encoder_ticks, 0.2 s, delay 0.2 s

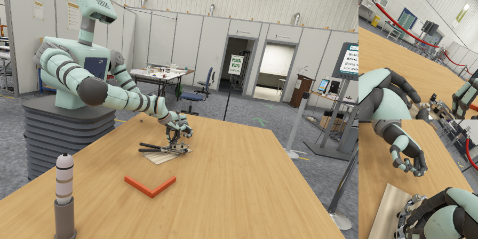R joints 77 45 -77 94 68 -56 57, 564 -61 52, -1 0 -100, 83 56 -1, 2, tips 12 33 104, 20 47 105, 5 47 104. L joints 44 9 0 53 112 -70 13, 598 30 53, -25 -95 -18, -97 25 0, 5, tips 15 -27 91, 15 -52 92, 6 -36 62. Torso joints 206. Base. Camera 739 -945 449, -16 94 -30, 97 21 14
2920,2562,1170,3113,2818,1416,2700,2,12,33,104,20,47,105,5,47,104,2545,2148,2044,2656,3327,1248,2196,5,15,-27,91,15,-52,92,6,-36,62,206,0,0,2048

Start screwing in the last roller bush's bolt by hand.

2926,2449,1183,3109,2786,967,3402,0,13,36,103,20,46,105,5,45,104,2545,2149,2043,2659,3326,1249,2199,5,15,-27,91,15,-52,92,6,-36,62,205,0,0,2048
